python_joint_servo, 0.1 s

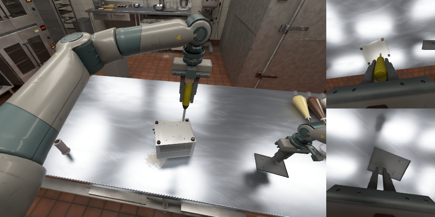R joints 84 59 -124 79 -85 50 -164, 584 -538 28, 2 1 -100, -6 100 0, 15. L joints 96 13 -83 90 -84 98 78, 598 -16 377, 0 0 -100, 0 -100 0, 32. Torso joints 783. Camera 139 10 752, 71 11 -69, 15 -99 0
right.servo_j([1.472, 1.029, -2.157, 1.372, -1.483, 0.875, -2.868])
right.gripper.move(0.015)
left.servo_j([1.677, 0.227, -1.450, 1.576, -1.469, 1.716, 1.364])
left.gripper.move(0.032)
torso.move(0.783)

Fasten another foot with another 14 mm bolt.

right.servo_j([1.474, 1.029, -2.159, 1.376, -1.490, 0.875, -2.860])
left.servo_j([1.679, 0.227, -1.449, 1.576, -1.468, 1.717, 1.365])
left.gripper.move(0.023)
